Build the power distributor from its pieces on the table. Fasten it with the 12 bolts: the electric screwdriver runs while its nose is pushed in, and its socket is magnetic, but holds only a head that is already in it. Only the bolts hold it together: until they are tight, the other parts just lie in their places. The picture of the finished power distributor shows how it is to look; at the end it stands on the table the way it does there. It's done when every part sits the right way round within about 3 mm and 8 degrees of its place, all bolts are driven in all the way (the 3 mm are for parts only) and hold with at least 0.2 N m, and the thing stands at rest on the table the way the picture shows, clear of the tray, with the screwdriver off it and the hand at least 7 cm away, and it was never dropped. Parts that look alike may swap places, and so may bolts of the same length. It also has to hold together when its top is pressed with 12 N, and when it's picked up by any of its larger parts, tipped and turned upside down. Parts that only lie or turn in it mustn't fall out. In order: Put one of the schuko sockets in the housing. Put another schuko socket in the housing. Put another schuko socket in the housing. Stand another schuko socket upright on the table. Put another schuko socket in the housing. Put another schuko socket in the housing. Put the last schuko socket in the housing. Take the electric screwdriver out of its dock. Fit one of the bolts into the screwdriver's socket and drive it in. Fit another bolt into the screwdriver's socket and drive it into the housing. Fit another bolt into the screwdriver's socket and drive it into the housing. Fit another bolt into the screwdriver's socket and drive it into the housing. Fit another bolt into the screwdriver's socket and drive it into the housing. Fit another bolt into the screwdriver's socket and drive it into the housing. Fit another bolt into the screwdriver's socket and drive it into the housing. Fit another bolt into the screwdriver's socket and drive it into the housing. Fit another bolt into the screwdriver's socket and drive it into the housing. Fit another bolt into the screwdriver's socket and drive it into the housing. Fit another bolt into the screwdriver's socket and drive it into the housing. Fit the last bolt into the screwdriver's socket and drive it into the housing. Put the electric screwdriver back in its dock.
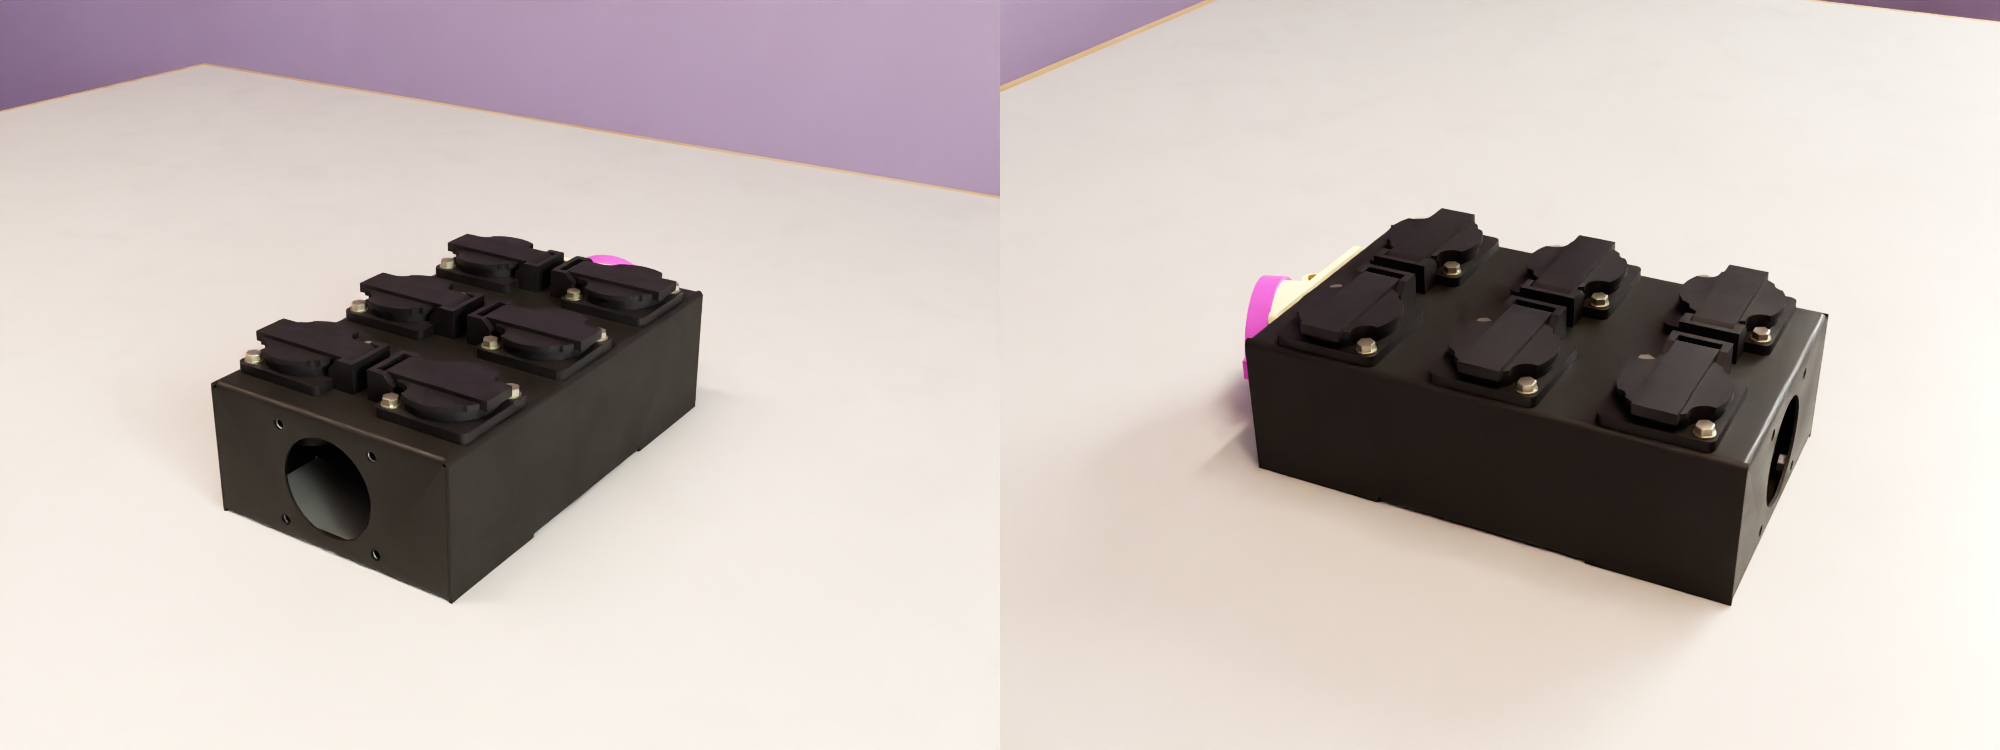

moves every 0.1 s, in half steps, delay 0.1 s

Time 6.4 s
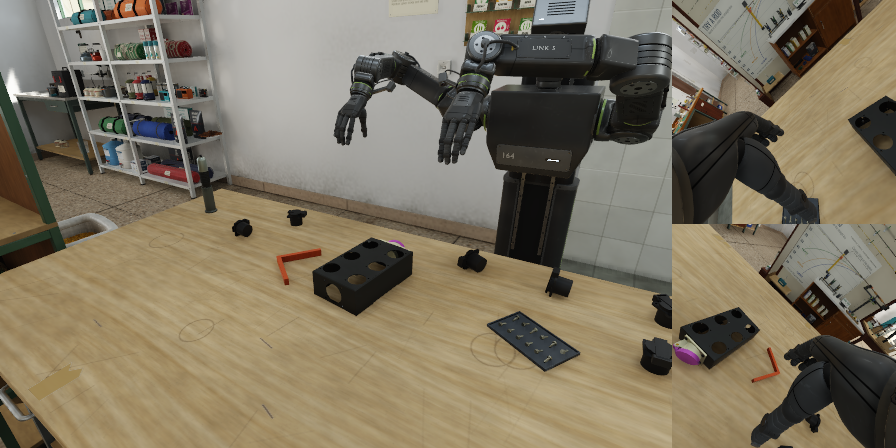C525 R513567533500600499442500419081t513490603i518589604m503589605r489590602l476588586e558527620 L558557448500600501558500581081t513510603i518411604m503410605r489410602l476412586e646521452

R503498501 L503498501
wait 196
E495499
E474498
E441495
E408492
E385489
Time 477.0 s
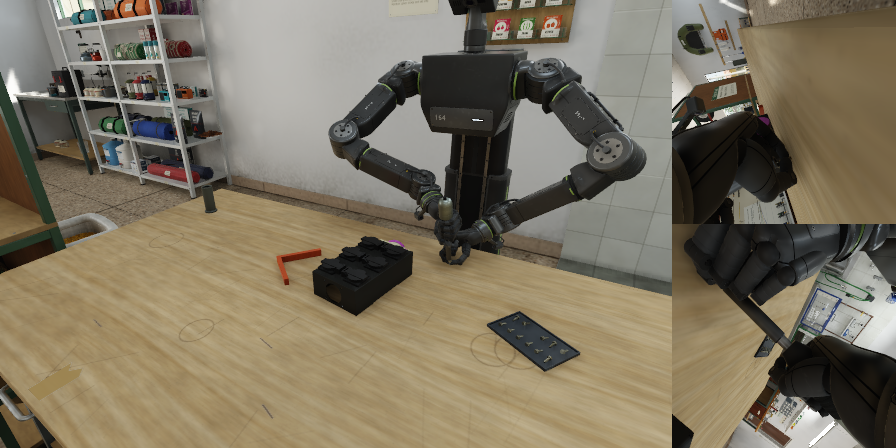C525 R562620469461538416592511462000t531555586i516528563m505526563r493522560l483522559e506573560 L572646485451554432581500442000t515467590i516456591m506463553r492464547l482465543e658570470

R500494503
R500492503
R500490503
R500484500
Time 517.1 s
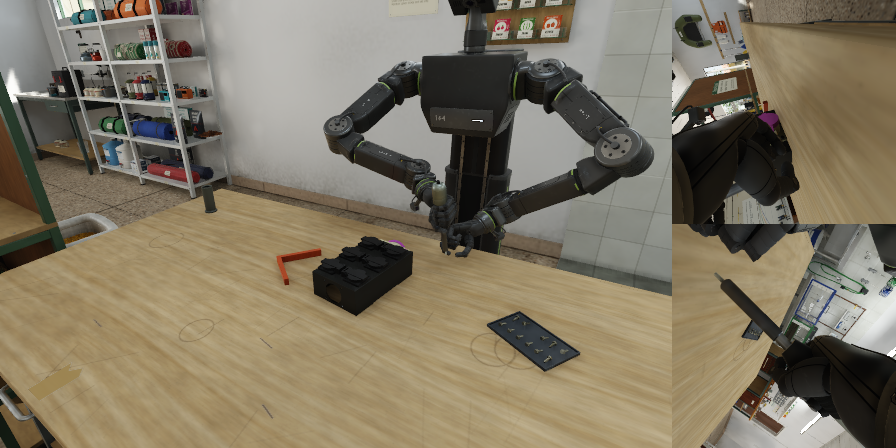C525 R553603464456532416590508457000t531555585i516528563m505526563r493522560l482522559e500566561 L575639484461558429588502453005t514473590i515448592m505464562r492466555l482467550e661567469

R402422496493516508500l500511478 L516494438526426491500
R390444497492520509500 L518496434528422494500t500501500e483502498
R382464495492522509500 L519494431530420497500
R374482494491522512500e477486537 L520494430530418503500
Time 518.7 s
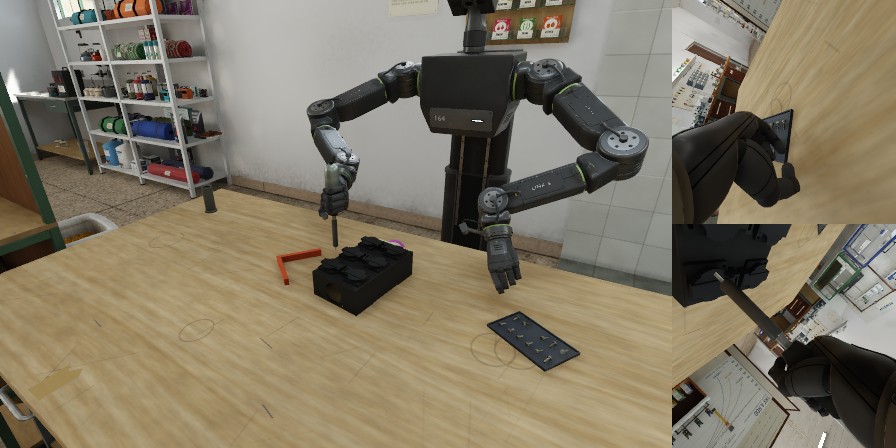C525 R485591461423508436564516425000t531555586i516528563m505526563r493522560l483522559e490559576 L592638438524597490525504597006t514474590i515447592m505464562r492466555l482467550e659568469

L534498428503420530500
Rt498505497 L532496429500420530500e485492494
L532494432495422531500e480486490
L532492432491422529500e475480486
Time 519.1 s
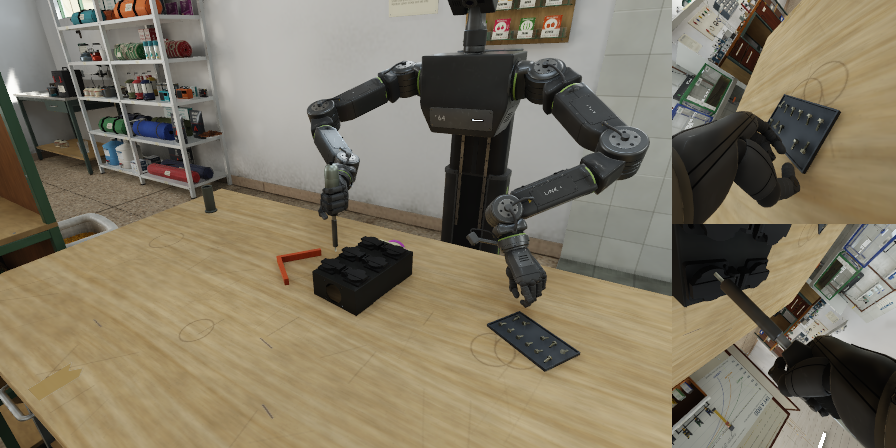C525 R485591461423508437564516425000t531555586i516528563m505526563r493522560l483522559e490559576 L597638426508600500478502597006t514474590i515447592m505464562r492466555l482467550e657567468

L530492433486422528500e469482488
L529496436483422525500e462486489
L529498436481422524500e457492492
L525502444483430520500
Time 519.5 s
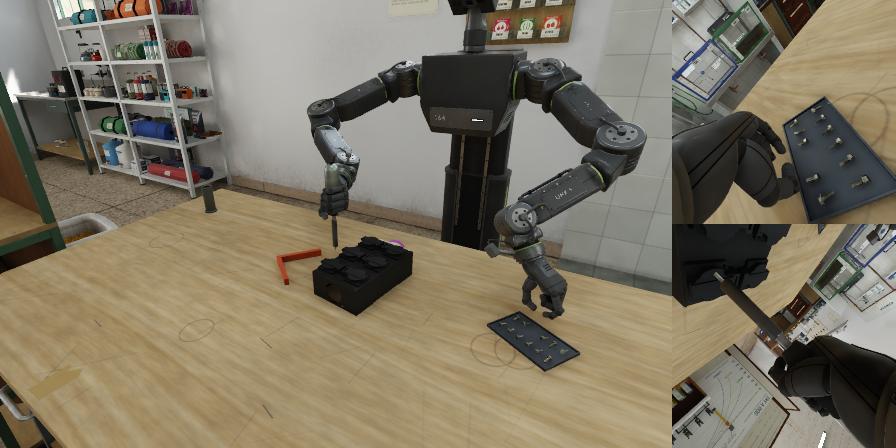C525 R485591461423508437564516425000t531555586i516528563m505526563r493522560l483522559e490559576 L602638414494600493437501577006t514474590i515447592m505464562r492466555l482467550e652564466

L519512458486448515500e459504498
L512518476492468509500
L507514490
Ri501509482 L503508498e484498499
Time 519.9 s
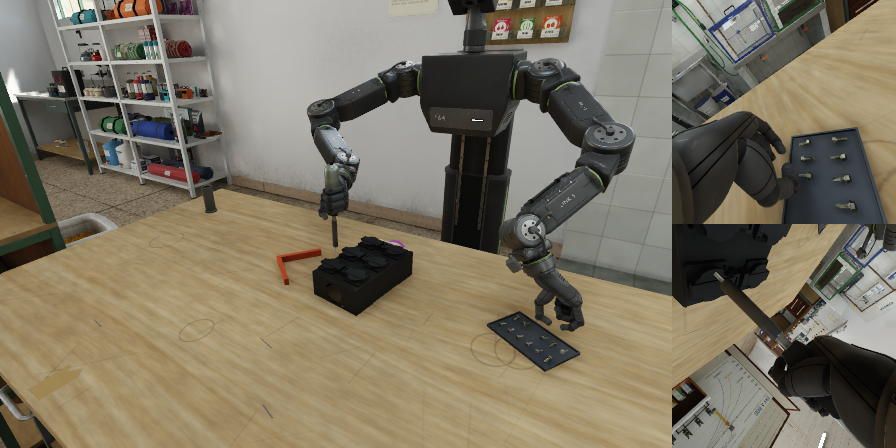C525 R485591461423508437564516425000t531555586i516528563m505526563r493522560l483522559e490559576 L604640407489598483417500555006t514474590i515447592m505464562r492466555l482467550e647565466

Rl499510479
hold
hold
Rt497505497
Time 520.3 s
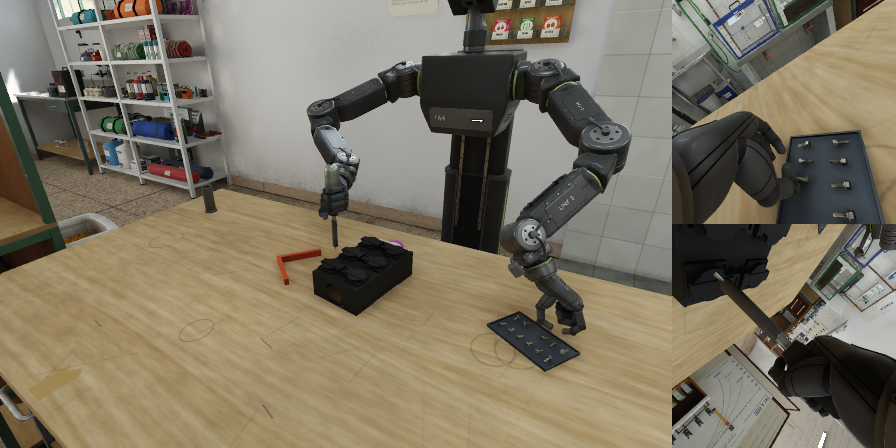C525 R485591461423508437564516425000t530555585i516528563m505526563r493522560l482522559e490559576 L605641407489598483416500555006t514474590i515447592m505464562r492466555l482467550e646564465

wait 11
Ri502509482
hold
hold
hold
hold
Rt498504497l500511479
hold
hold
hold
Rt498504498
Rr498514483
hold
hold
Rt498504498l499510479
hold
hold
hold
Rr499514482
hold
hold
hold
hold
hold
Rr498514482
hold
hold
hold
hold
Rm499512483
hold
hold
hold
hold
hold
hold
hold
hold
Rm500512484
hold
hold
Rt498505498
hold
hold
hold
hold
hold
hold
hold
Rt497505496m500512484r498514481
hold
hold
hold
hold
hold
Rt498504498
hold
Rr499514482
hold
hold
hold
hold
hold
Rt498504498
hold
hold
hold
hold
Rr498514482
hold
hold
hold
hold
hold
hold
Rl500511479
hold
hold
hold
hold
R498498497500502503500
R491498484500502513500
R484500472499502523500l499510479
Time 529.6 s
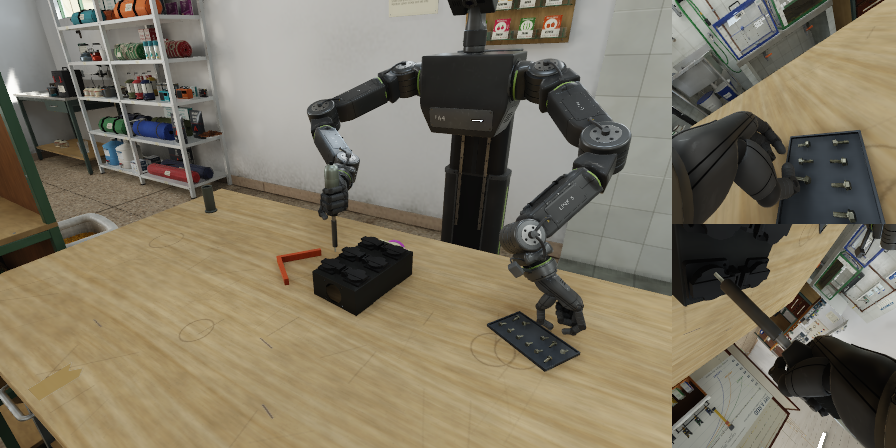C525 R484591459422504437563518424000t531555585i516528563m505526563r493522560l483523559e491559575 L605641407489598483416500555006t514474590i515447592m505464562r492466555l482467550e646564465

R481502462499502528500
R482510466499502526500 L500500503498500501500
R489518478500502517500
R494522492 L501498504
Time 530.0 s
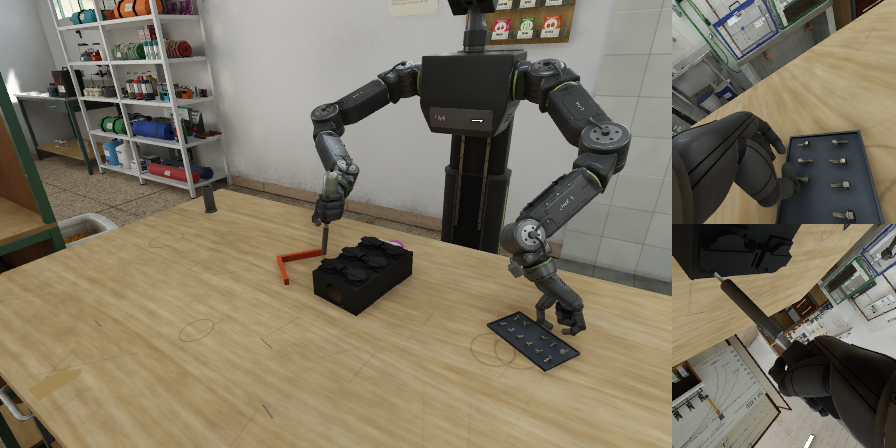C525 R481592454422494438559526423000t531555585i516528563m505526563r493522560l482522559e494562569 L604641407488598483416500555006t514474590i515447592m505464562r492466555l482467550e646564465

R500516500 L502496503
R500508503
R501502502
hold
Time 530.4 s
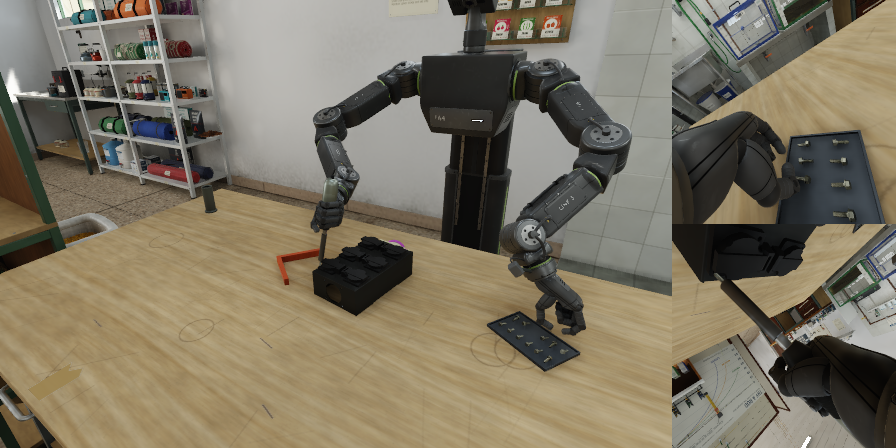C525 R481595454422493438558527423000t531555585i516528563m505526563r493522560l482522559e495564568 L605641407488598482416500555006t514474590i515447592m505464562r492466555l482467550e647564465

hold
R500498503
hold
Rt497503498
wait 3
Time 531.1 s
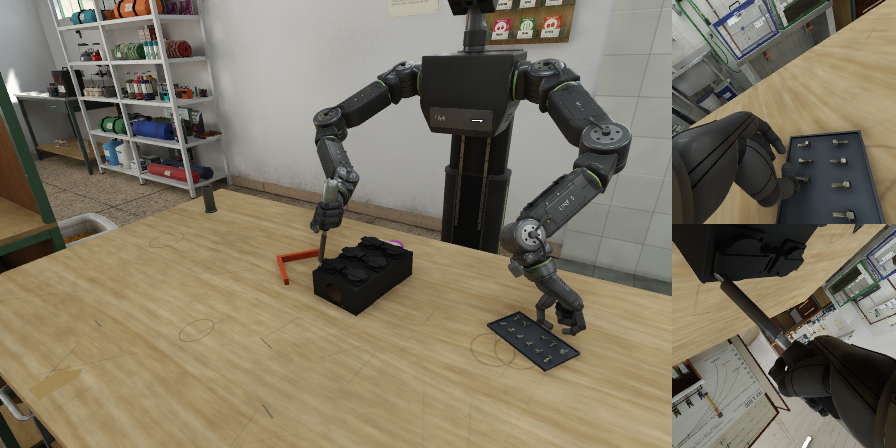C525 R481595454422493438558527423000t531555586i516528563m505526563r493522560l482522559e495564568 L605641407488598482416500555006t514474590i515447592m505464562r492466555l482467550e647564465

hold
hold
Rt498504498
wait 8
Rt498505498
hold
hold
hold
hold
hold
hold
R501498502500500500500
hold
Rt498505496
hold
hold
R501496504
hold
Rt498504498
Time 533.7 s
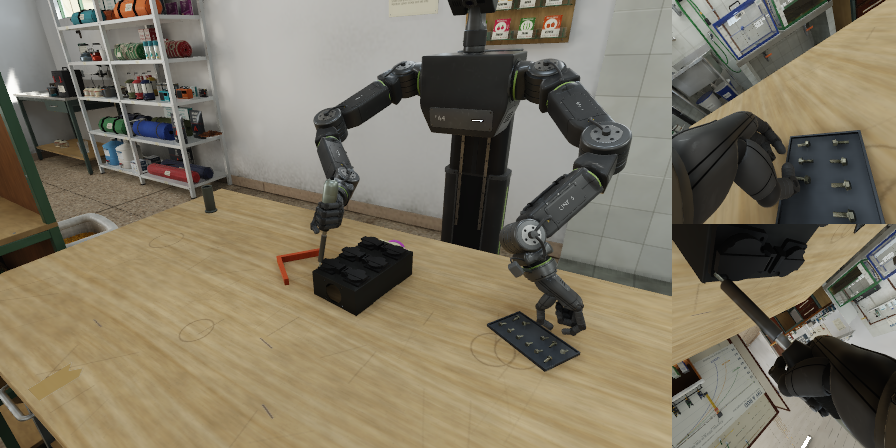C525 R481595454422493438558527423000t531555585i516528563m505526563r493522560l482522559e495564568 L605641407488598482416500555006t514474590i515447592m505464562r492466555l482467550e647564465

hold
hold
hold
hold
hold
hold
hold
hold
hold
hold
hold
Rt497504498
hold
hold
hold
hold
hold
hold
hold
hold
hold
hold
Rt498504498
hold
hold
hold
hold
hold
hold
hold
Rl499511480
hold
hold
hold
hold
hold
hold
hold
hold
hold
Rl499510479
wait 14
Rt498503498
hold
hold
R501498502t498504498
R501500502
Rl500511479
R502500503
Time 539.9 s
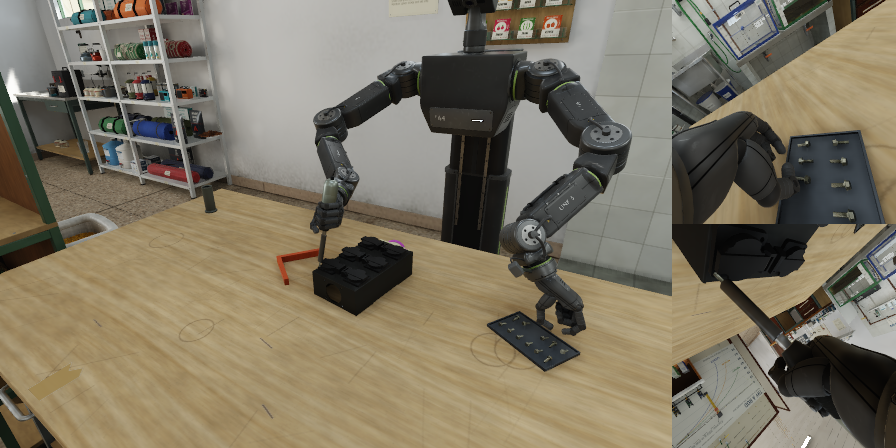C525 R481595454422493438558527423000t531555586i516528563m505526563r493522560l482522559e496565568 L605641407488598482416500555006t514474590i515447592m505464562r492466555l482467550e647564465

R504500502
hold
R504500502
R505500504
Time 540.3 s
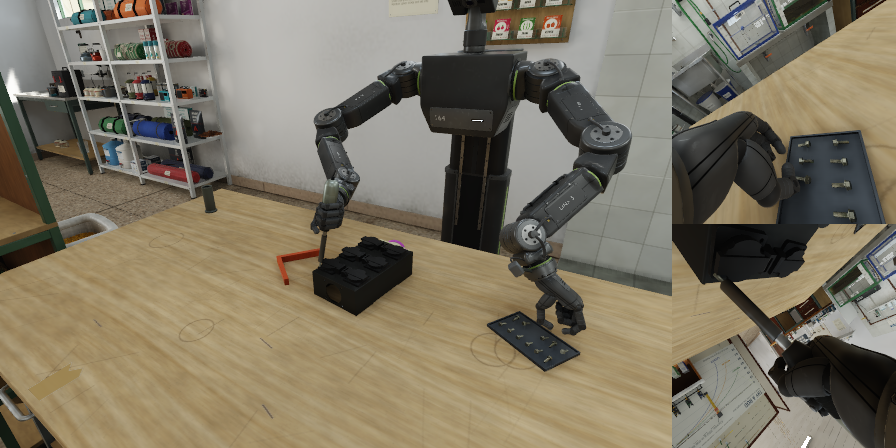C525 R481595454422493438558527423000t531554586i516528563m505526563r493522560l483523559e496565568 L605641407488598482416500555006t514474590i515447592m505464562r492466555l482467550e646564465

Ri501509483
R505500504
R500500503499500496500
R494500502500500490500
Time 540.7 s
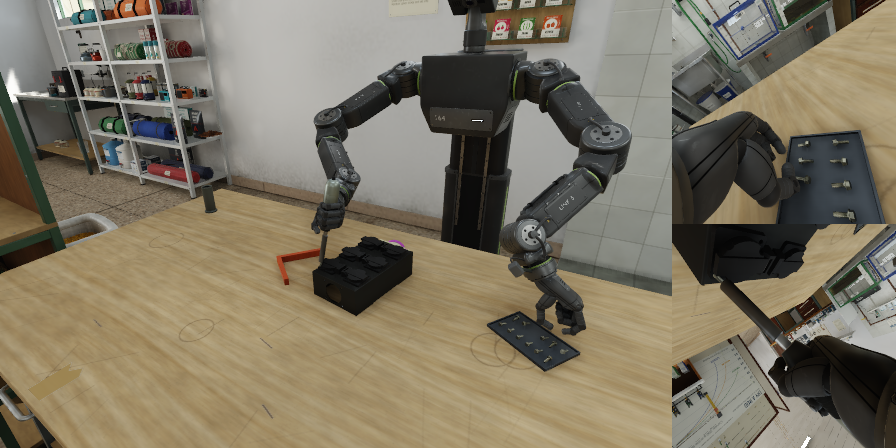C525 R482595454422493438558527423000t531555586i516528563m505526563r493522560l483523559e496565568 L605641407488598482416500555006t514474590i515447592m505464562r492466555l482467550e646564465

R486502501501500484500
R478500501500500480500l499510479
R476498501501498477500
R475500503501498477500t498505497
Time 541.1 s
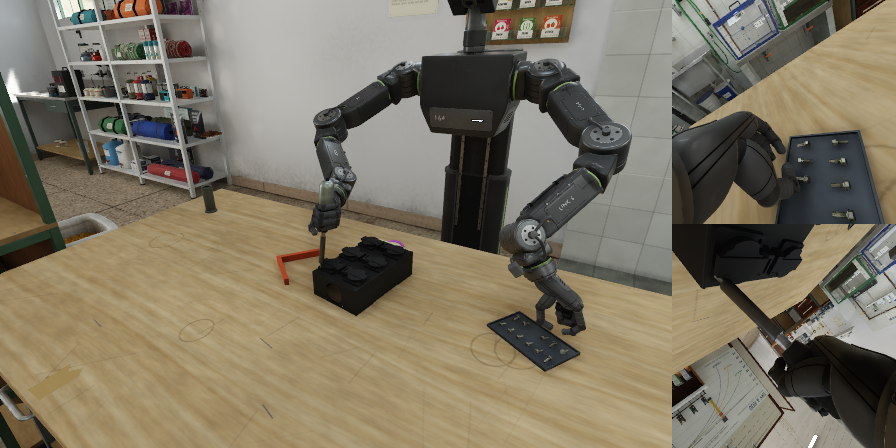C525 R479597453422500438561521423000t531555586i516528563m505526563r493522560l482523559e495565569 L605641407488598482416500555006t514474590i515447592m505464562r492466555l482467550e647564465

R478502504501498482500i502509483
R482504503501500484500
R490504503
R495502504501500494500
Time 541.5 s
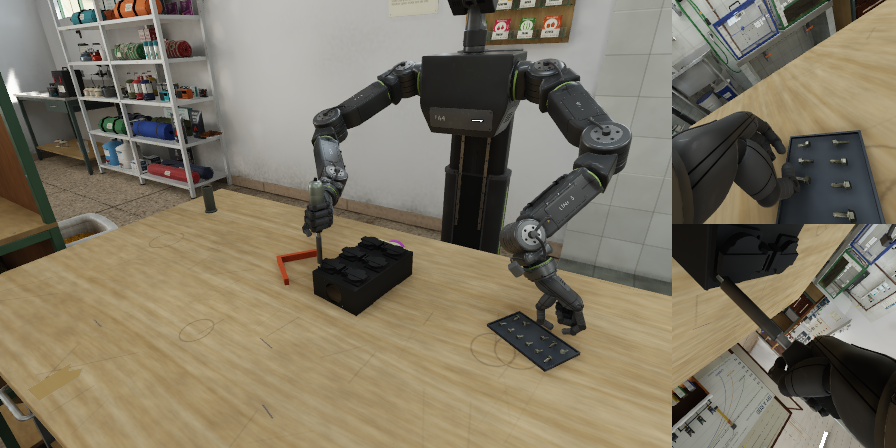C525 R475598453422508437563516424000t531555585i516528563m505526563r493522560l482523559e495565569 L605641407488598482416500555006t514474590i515447592m505464562r492466555l482467550e647564465

R500500503
R500498503
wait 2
Rr499514482
Rl499510478
Re527558510
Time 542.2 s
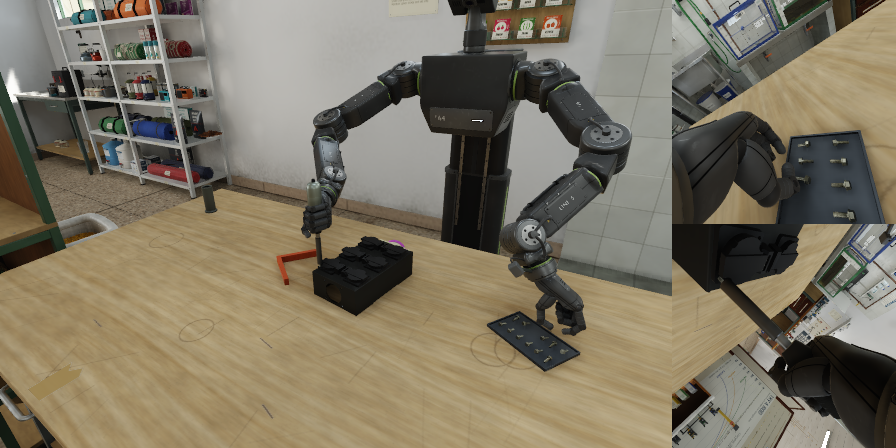C525 R475598453423509437563515424000t531555585i516528563m505526563r493522560l482522559e495565569 L605641407488598482416500555006t514474590i515447592m505464562r492466555l482467550e647564465

hold
hold
hold
Rr498514482
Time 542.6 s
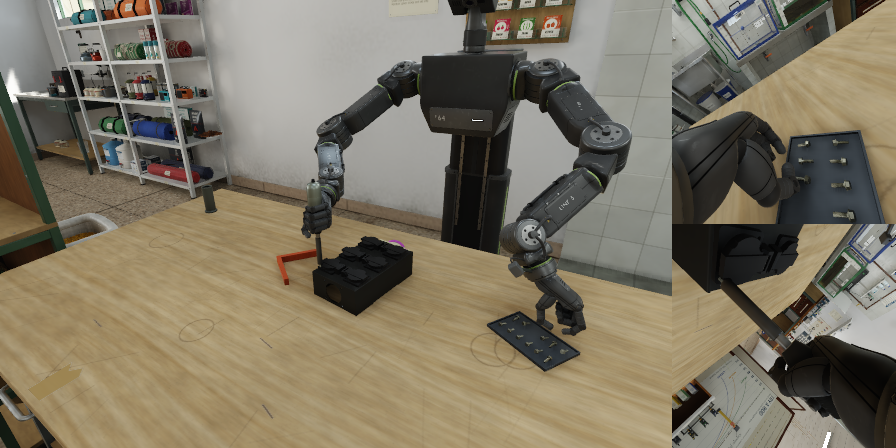C525 R475598453423509437563515424000t531555585i516528563m505526563r493522560l482522559e499573571 L605641407488598482416500555006t514474590i515447592m505464562r492466555l482467550e646564465

hold
Ri502509482
hold
Rm500513485
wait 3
Rl500511479
Rt497505498
hold
hold
Rm500512484
Rt497505497
hold
Rm499512484
hold
Ri501509482
hold
hold
Rl499510479
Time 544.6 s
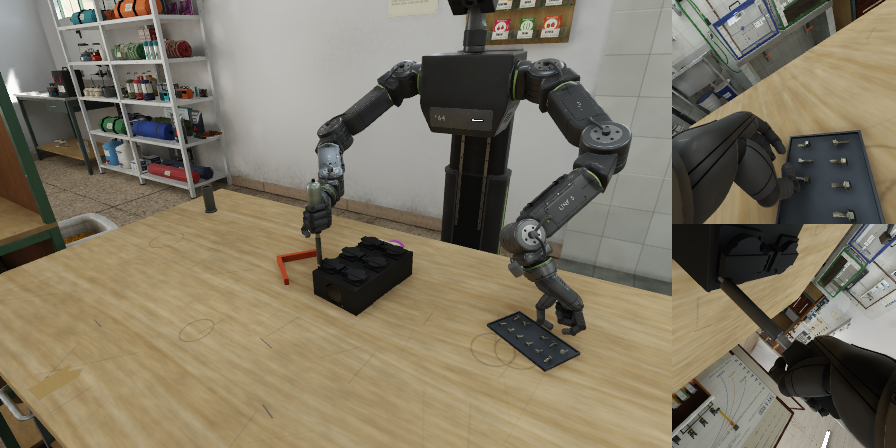C525 R475598453423509437563515424000t531555585i516528563m505526563r493522560l482522559e499573571 L605641407488598482416500555006t514474590i515447592m505464562r492466555l482467550e646564465

hold
hold
hold
hold
Rm500512483
Rt498505496i502509482
hold
hold
hold
Rt498504498
hold
hold
hold
hold
hold
Rt498504498
hold
Rm500512484
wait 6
R502500503
hold
R502502503
Rt498503498
R501500502
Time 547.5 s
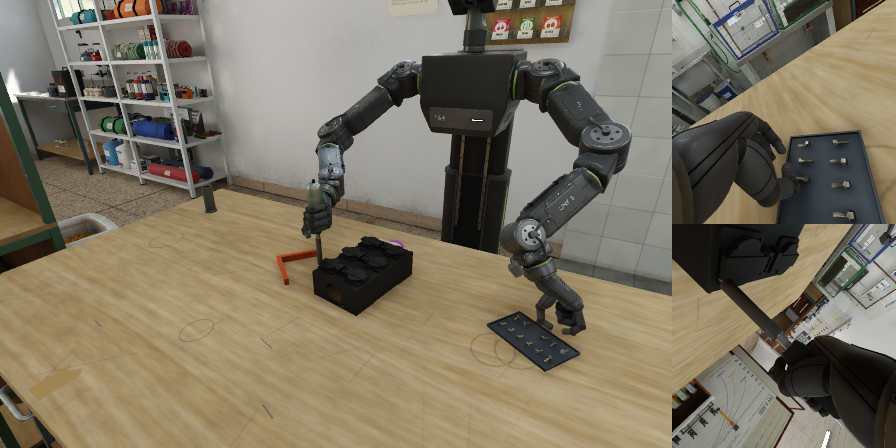C525 R475599453423509437563515424000t531555585i516528563m505526563r493522560l482522559e499573571 L605641407488598482416500555006t514474590i515447592m505464562r492466555l482467550e646564465

R501500502
hold
R502500503
hold
R501498502
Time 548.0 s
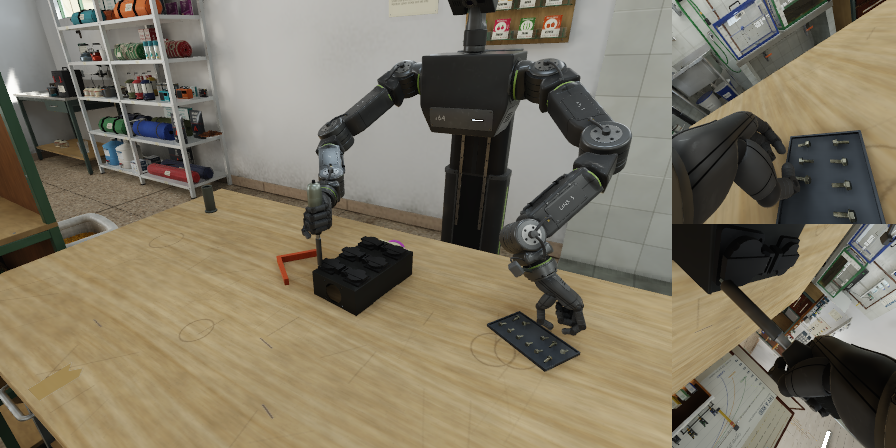C525 R475599453423509437563515424000t531555585i516528563m505526563r493522560l482522559e499573571 L605641407488598482416500555006t514474590i515447592m505464562r492466555l482467550e646564465

Rt498504498
Rm500512483
hold
R501498504
hold
hold
hold
hold
hold
Rl500511479
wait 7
Rl499510479
hold
hold
hold
hold
hold
hold
Rt497505498
hold
Rm500512484
hold
hold
hold
hold
Rt498505497
hold
hold
hold
hold
Rt498505496
hold
Rr498514483
hold
hold
hold
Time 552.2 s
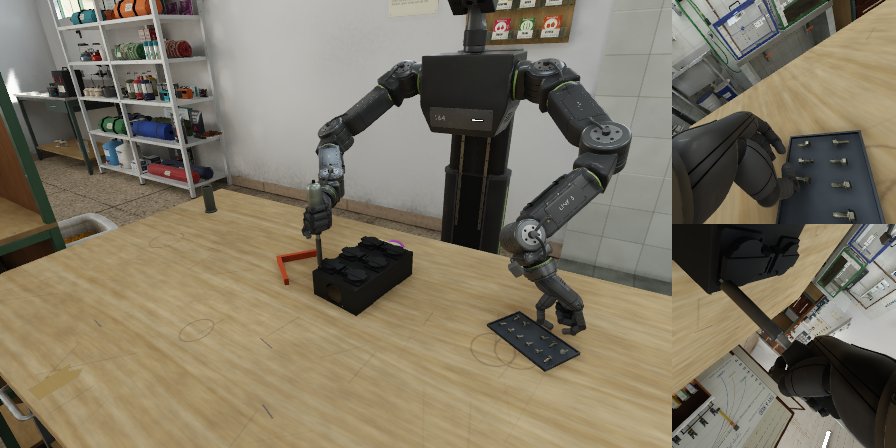C525 R475599453423509437563515424000t530555585i516528563m504526563r493523560l482522559e499573571 L605641407488598482416500555006t514474590i515447592m505464562r492466555l482467550e646564465

Rm499512484
Rt498504498
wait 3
Rt497504498
hold
hold
Rr499514482
Rm500512484
hold
R501496502
hold
R500496500r498514482
R500498500
Rt498503498
R500498503
R499498506
R499498508
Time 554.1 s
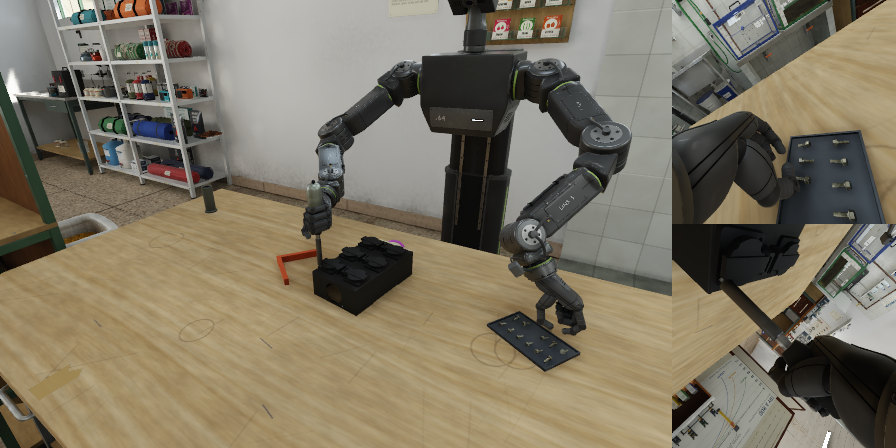C525 R475599453423509437563515424000t531555585i516528563m504526563r493523560l482522559e499573571 L605641407488598482416500555006t514474590i515447592m505464562r492466555l482467550e646564465

R499498508
R499498508m500512484
R501500504
R500500500
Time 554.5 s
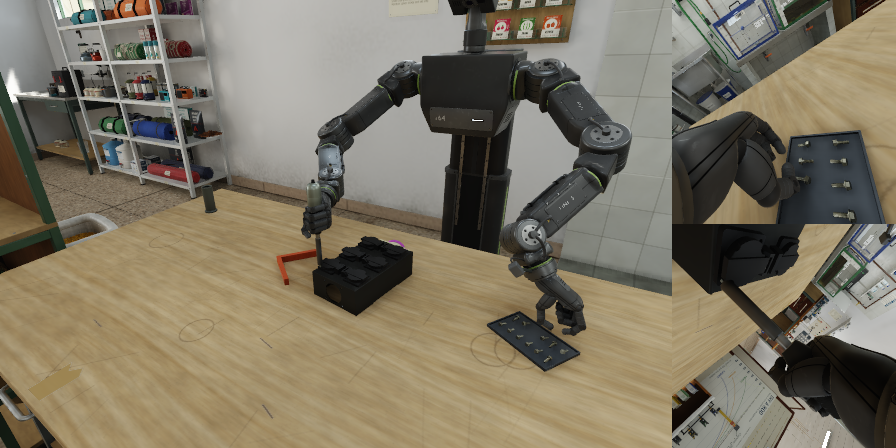C525 R475599454422509437563515424000t531555585i516528563m505526563r493523560l482522559e499574571 L605641407488598482416500555006t514474590i515447592m505464562r492466555l482467550e646564465

R500504497t498504498
R499508498
R497510500
R498510501
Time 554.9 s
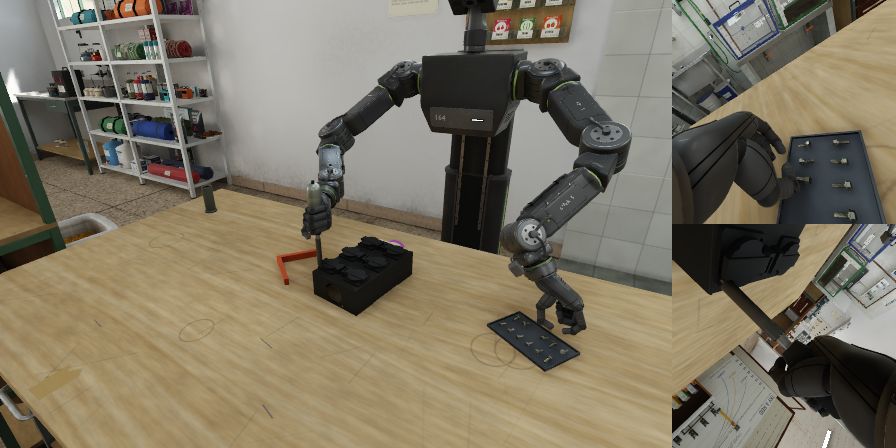C525 R475600453423509437563515424000t531555585i516528563m505526563r493523560l482522559e500574570 L605641407488598482416500555006t514474590i515447592m505464562r492466555l482467550e646564465

R498508501
R498506501
R498506501
R498506501
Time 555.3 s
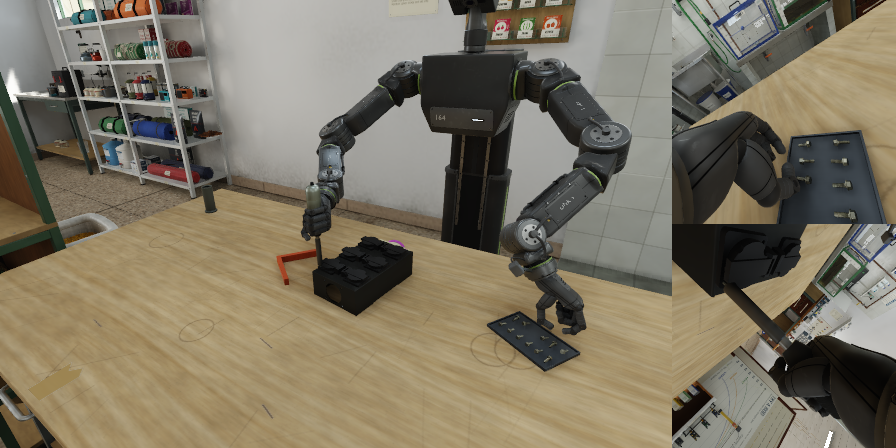C525 R475600453423510438563515424000t531555585i516528563m505526563r493523560l482522559e500574570 L605641407488598482416500555006t514474590i515447592m505464562r492466555l482467550e646564465

Rl500511479
R500508503
hold
hold
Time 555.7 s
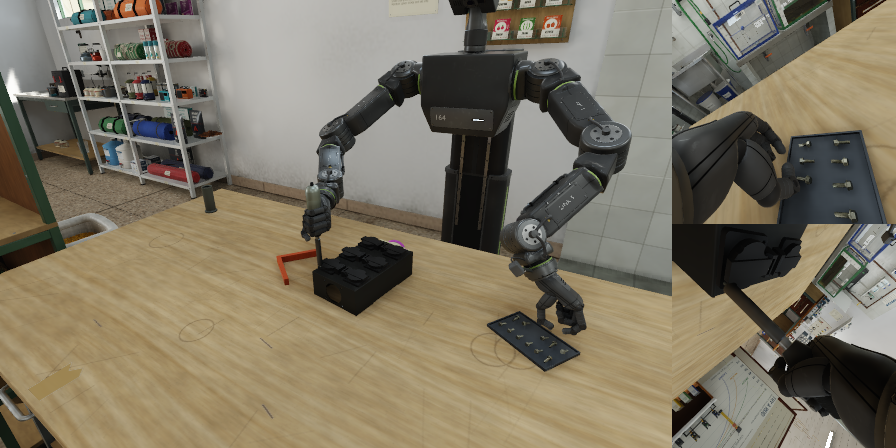C525 R475600453423511438563515424000t531555585i516528563m505526563r493523560l483523559e500574570 L605641407488598482416500555006t514474590i515447592m505464562r492466555l482467550e646564465

hold
hold
R500508503t498505498
hold
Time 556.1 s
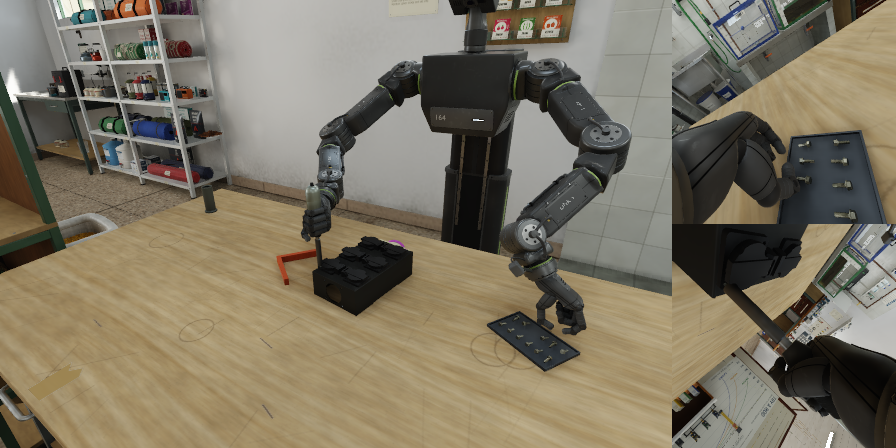C525 R475601453423511438563515424000t531555585i516528563m505526563r493523560l483523559e500574570 L605641407488598482416500555006t514474590i515447592m505464562r492466555l482467550e646564465

Ri502509482l499510479
hold
R500508503
R501508504
